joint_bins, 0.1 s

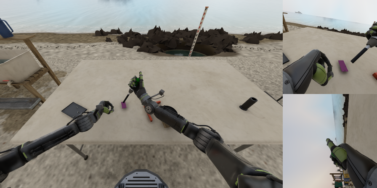R joints 43 14 -63 76 69 28 104, 592 71 240, 18 70 69, 96 1 -26, 0, tips 65 95 80, 22 45 80, 5 35 69, -11 32 67, -29 47 75. L joints 25 56 -54 114 1 -40 118, 510 189 47, 40 -60 -69, -88 -46 -11, 0, tips 18 -41 105, 19 -53 107, 7 -45 63, -10 -43 56, -22 -42 51. Torso joints 375. Base. Head 0 45. Camera 104 3 586, 71 0 -71, 0 -100 0

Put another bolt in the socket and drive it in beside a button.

127 126 127 126 127 130 128 0 128 128 128 128 128 128 128 128 128 128 128 128 128 128 128 117 111 132 128 100 116 144 0 128 128 128 128 128 128 128 128 128 128 128 128 128 128 128 127 128 128 128 128 128
